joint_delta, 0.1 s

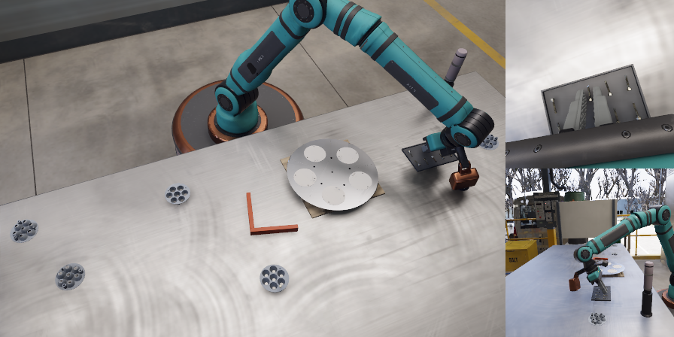R joints -52 27 86 17 91 33, 465 629 18, -47 -13 -88, -27 96 0, 12. Base. Camera 1384 87 1046, -63 -1 -78, -2 100 0

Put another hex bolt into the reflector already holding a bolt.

R499499502497497502488 B500500500
